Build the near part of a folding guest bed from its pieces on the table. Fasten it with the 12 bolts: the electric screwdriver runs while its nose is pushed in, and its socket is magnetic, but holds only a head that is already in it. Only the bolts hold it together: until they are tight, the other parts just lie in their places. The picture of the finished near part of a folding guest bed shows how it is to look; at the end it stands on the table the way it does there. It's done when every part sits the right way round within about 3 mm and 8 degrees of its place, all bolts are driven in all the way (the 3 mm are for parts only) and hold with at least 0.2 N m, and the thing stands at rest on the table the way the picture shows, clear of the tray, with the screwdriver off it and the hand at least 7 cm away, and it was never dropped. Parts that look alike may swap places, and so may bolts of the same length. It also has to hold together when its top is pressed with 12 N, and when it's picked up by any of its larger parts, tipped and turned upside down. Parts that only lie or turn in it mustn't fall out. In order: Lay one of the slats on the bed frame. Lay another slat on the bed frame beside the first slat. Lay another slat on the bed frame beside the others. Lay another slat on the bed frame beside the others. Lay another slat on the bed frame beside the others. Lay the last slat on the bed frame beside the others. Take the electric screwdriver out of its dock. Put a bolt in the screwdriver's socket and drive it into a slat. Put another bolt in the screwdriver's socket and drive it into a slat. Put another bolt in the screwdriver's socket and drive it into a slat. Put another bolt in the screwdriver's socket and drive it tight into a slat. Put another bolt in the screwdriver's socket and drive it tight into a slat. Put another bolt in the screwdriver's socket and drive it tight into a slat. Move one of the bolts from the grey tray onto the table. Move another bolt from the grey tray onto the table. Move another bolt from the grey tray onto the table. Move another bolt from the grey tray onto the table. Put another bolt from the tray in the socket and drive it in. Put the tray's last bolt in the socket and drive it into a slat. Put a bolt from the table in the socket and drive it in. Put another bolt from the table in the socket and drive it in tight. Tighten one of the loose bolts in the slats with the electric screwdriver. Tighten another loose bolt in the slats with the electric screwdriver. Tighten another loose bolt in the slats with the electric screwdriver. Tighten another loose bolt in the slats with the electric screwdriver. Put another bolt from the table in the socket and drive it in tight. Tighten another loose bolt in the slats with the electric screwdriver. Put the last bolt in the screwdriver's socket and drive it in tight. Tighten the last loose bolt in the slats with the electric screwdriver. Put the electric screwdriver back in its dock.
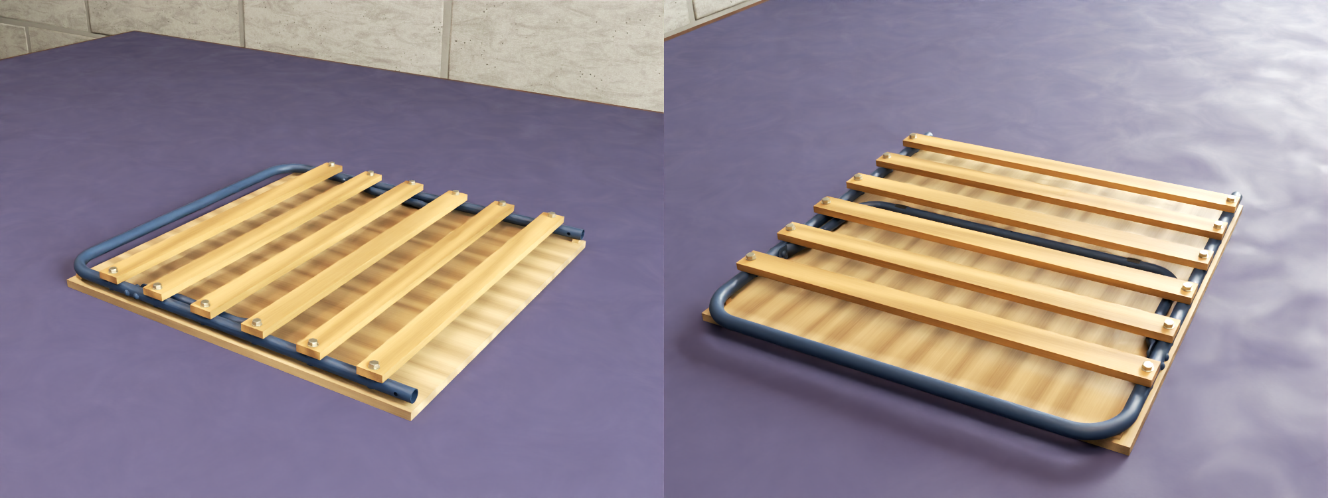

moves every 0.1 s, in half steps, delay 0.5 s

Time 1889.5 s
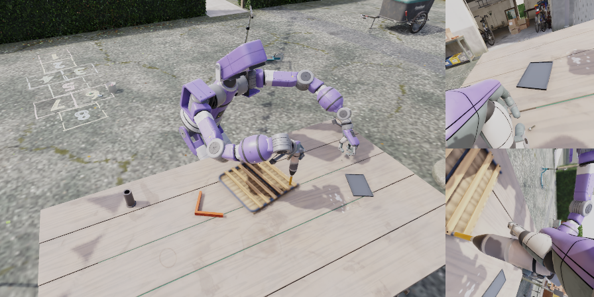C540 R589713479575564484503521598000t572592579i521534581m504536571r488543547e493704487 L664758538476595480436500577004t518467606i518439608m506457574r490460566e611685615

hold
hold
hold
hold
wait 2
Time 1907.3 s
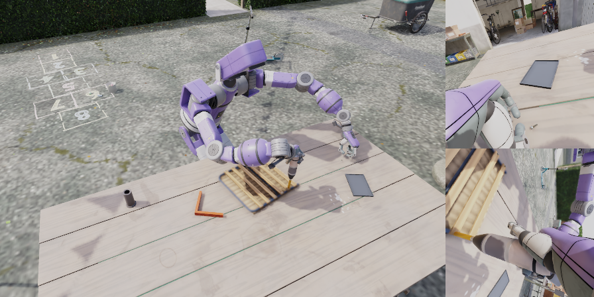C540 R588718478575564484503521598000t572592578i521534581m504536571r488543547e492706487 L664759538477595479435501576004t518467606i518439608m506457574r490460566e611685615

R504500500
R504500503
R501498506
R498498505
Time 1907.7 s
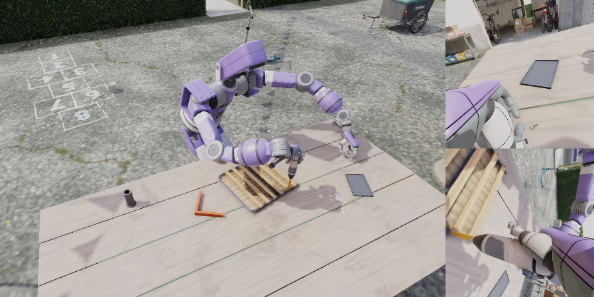C540 R588718478575564484503521598000t572592578i521534581m505536571r488543547e491706487 L664759538477595479435501576004t518467606i518439608m506457574r490460566e611685615

R494500501
R494500496
R498500492
R504500494
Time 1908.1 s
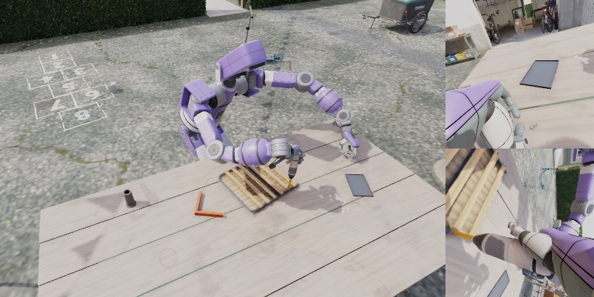C540 R588718478575564484503521598000t571592578i521534581m505536571r488543547e492706487 L664759538477595479435501576004t518467606i518439608m506457574r490460566e611685615

R506500499
R504498505
R502498508
R497498508
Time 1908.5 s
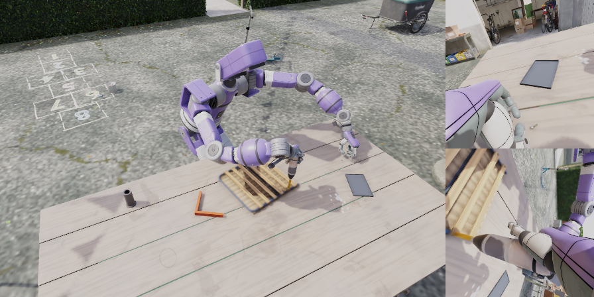C540 R588718478575564484503521598000t571592578i521534581m505536571r488543547e491707487 L664759538477595479435501576004t518467606i518439608m506457574r490460566e611685615

R494498501
R494498496
R497500493
R502500495
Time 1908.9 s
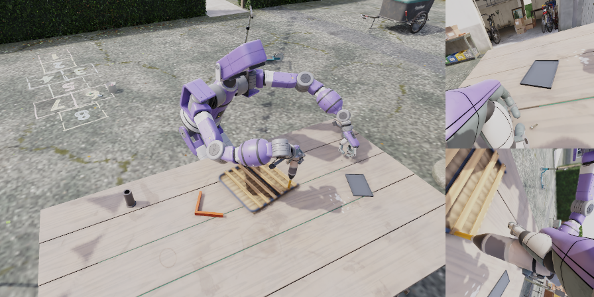C540 R588718478575564484503521598000t571593578i521534581m505536571r488543547e492706487 L664759538477595479435501576004t518467606i518439608m506457574r490460566e611685615

R506500499
R504500505
R500500504
R497498504
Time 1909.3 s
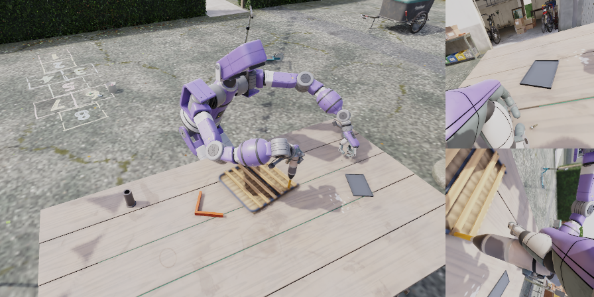C540 R588718478575564484503521598000t571593578i521534581m505536571r488543547e491707487 L664759538477595479435501576004t518467606i518439608m506457574r490460566e611685615

R498498501
R499500498
hold
hold
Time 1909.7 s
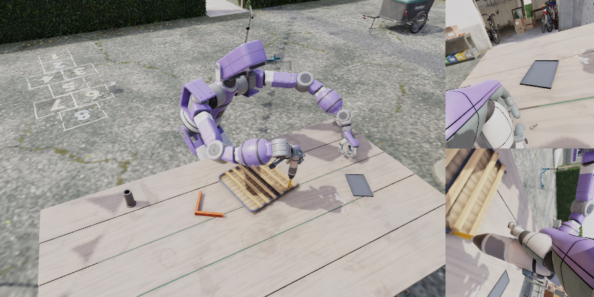C540 R588718478575564484503521598000t571593578i521534581m505536571r488543547e492706487 L664759538477595479435501576004t518467606i518439608m506457574r490460566e611685615

hold
hold
Re538546533
hold
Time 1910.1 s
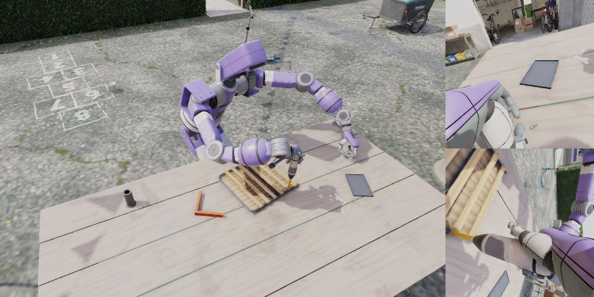C540 R588718478575564484503521598000t571593578i521534581m505536571r488543547e492707487 L664759538477595479435501576004t518467606i518439608m506457574r490460566e611685615

hold
hold
R500500500
hold
hold
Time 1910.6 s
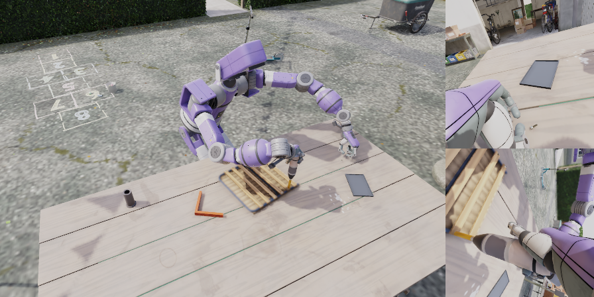C540 R588718478576564485503520598000t571593578i521533581m505536571r488543547e497712491 L664759538477595479435501576004t518467606i518439608m506457574r490460566e611685616

hold
hold
hold
hold
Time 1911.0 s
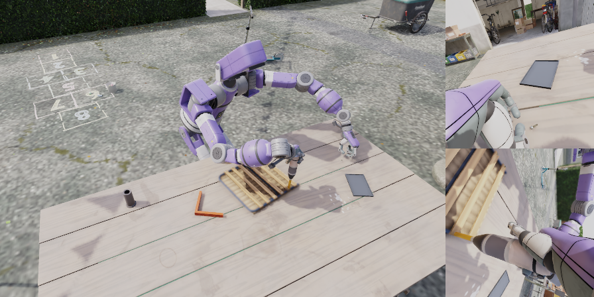C540 R588718478575564484503521598000t571593578i521534581m505536571r488543547e497712491 L664759538477595479435501576004t518467606i518439608m506457574r490460566e611685616

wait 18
R500502500
R500504500
R500506500
R500508500
R500508500
R502510499
hold
hold
hold
hold
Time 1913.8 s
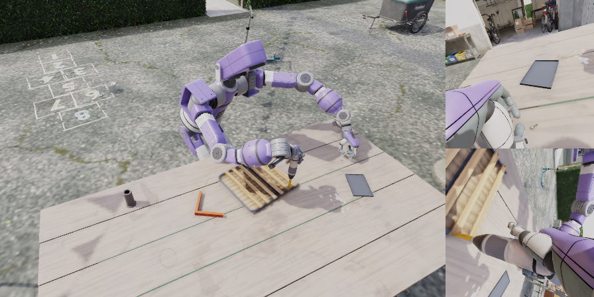C540 R588718478575564484503521598000t571593578i521533581m505536571r488543547e496713491 L664759538477595479435501576004t518467606i518439608m506457574r490460566e611685616

hold
hold
hold
hold
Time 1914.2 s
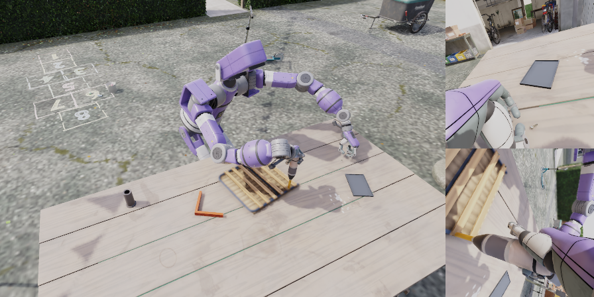C540 R588719478575564484503521598000t571593578i521533581m505536571r488543547e497712491 L664759538477595479435501576004t518467606i518439608m506457574r490460566e611685616

hold
hold
hold
hold
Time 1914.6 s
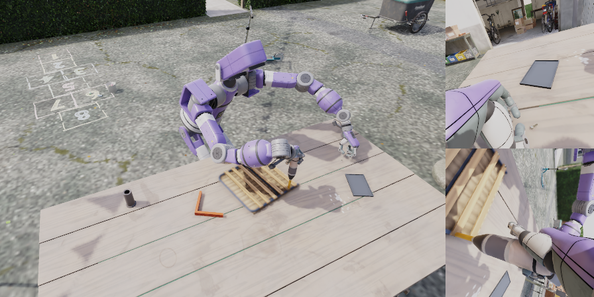C540 R588719478575564484503521598000t571593578i521533581m505536571r488543547e497712491 L664759538477595479435501576004t518467606i518439608m506457574r490460566e611685616

hold
hold
hold
hold
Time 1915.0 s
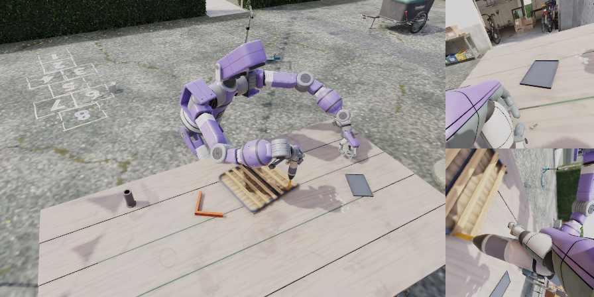C540 R588719478575564484503521598000t571593578i521533581m505536571r488543547e497713491 L664759538477595479435501576004t518467606i518439608m506457574r490460566e611685616

hold
hold
hold
hold
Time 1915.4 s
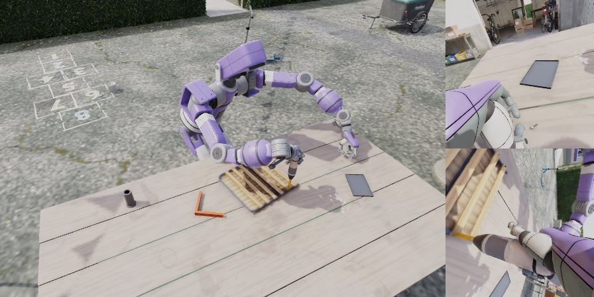C540 R588719478575564484503521598000t571593578i521533581m505536571r488543547e497713491 L664759538477595479435501576004t518467606i518439608m506457574r490460566e611685616

R500506500
R498506501
hold
R500506500
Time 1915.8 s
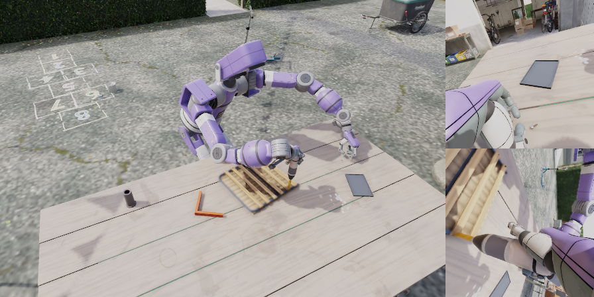C540 R588719478575564484503521598000t571593578i521533581m505536571r488543547e497713491 L664759538477595479435501576004t518467606i518439608m506457574r490460566e611685616

Rm501502493
hold
hold
R501506497
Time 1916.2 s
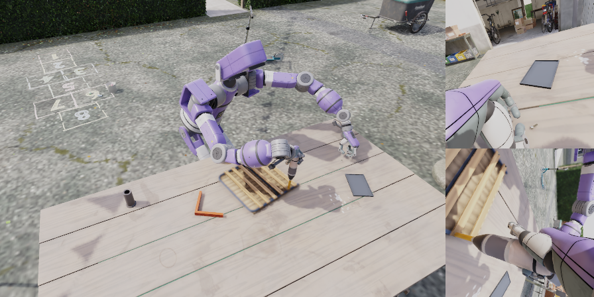C540 R588719478575564484503521598000t571593578i521533581m505536571r488543547e496713491 L664759538477595479435501576004t518467606i518439608m506457574r490460566e611685616

hold
hold
R500506500
hold
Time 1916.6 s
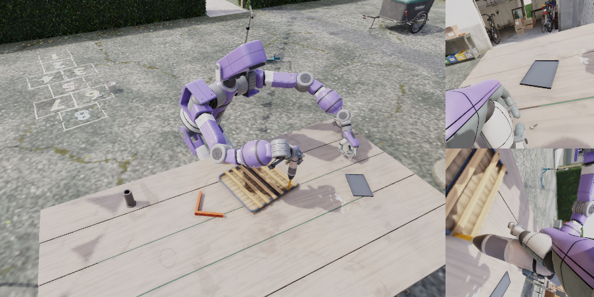C540 R588719479575564484503521598000t571593578i521533581m505536571r488543547e496713491 L664759538477595479435501576004t518467606i518439608m506457574r490460566e611685616

hold
hold
hold
hold
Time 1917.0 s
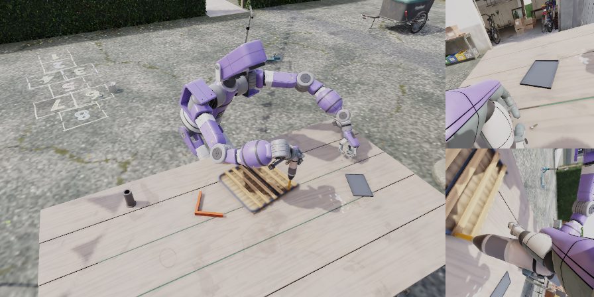C540 R588720478575564484503521598000t571593578i521533581m505536571r488543547e496713491 L664759538477595479435501576004t518467606i518439608m506457574r490460566e611685616

hold
hold
R502506499
hold
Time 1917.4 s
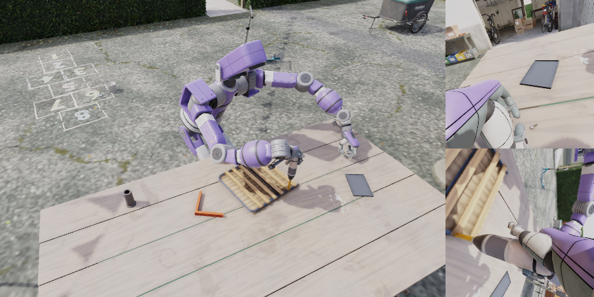C540 R588720478575564484503521598000t571593578i521533581m505536571r488543547e496713491 L664759538477595479435501576004t518467606i518439608m506457574r490460566e611685616

hold
R500506500
hold
hold
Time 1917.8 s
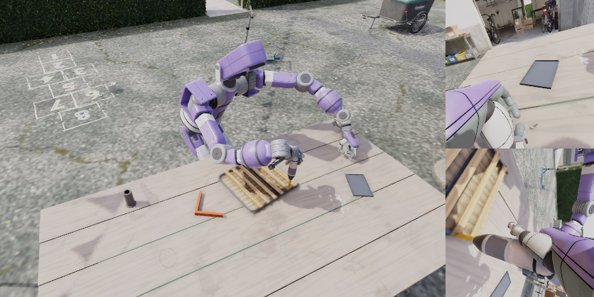C540 R588720478575564484503521598000t571593578i521533581m505536571r488543547e496713491 L664759538477595479435501576004t518467606i518439608m506457574r490460566e611685616

hold
hold
hold
hold
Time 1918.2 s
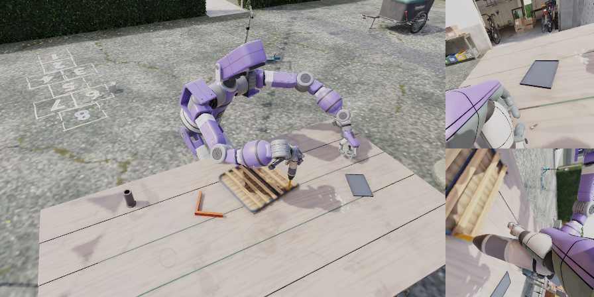C540 R588720479575564485502521598000t572592578i521534581m504536571r488543547e496713491 L664758538477595479435501576004t518467606i518439608m506457574r490460566e611685616

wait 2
R501504497
R502498499
R496494506496500495500
R491494518487500491500
R481498529478500486500
R475498541472500482500
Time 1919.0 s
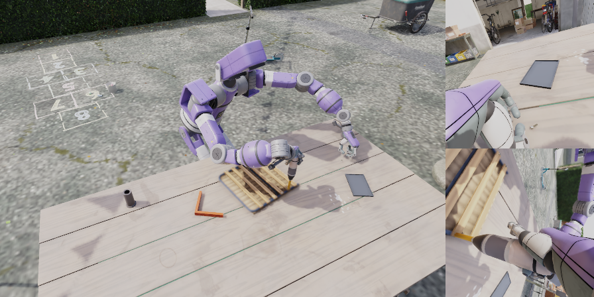C540 R588720479575564484503521598000t572592578i521534581m504536571r488543547e496713491 L664759538477595479435501576004t518467606i518439608m506457574r490460566e611685616

R471502547471500481500
R470504550468500480500
R472504544472500482500
R481502534478498486500
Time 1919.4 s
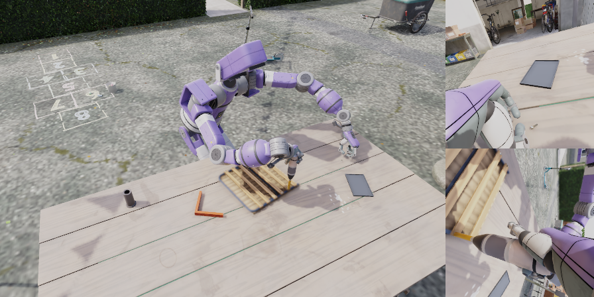C540 R587719481577560480504527596000t572592578i521534581m504536571r488543547e492717491 L664759538477595479435501576004t518467606i518439608m506457574r490460566e611685616

R491492518
R500480500503498501500
R513468476516500510500
R527460454529500519500
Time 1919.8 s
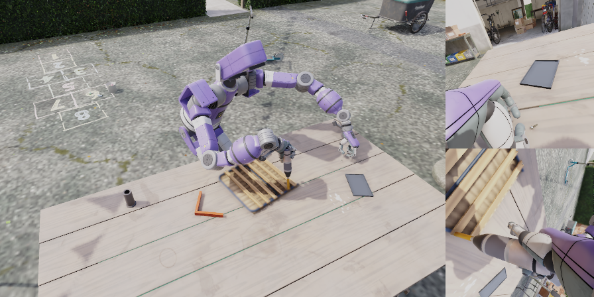C540 R581719490584543468509547588000t572592578i521534581m504536571r488543547e481726493 L664759538477595479435501576004t518467606i518439608m506457574r490460566e611685616

R533458444536500525500
R533466444538500524500
R528478456532500520500
R518488469522500514500
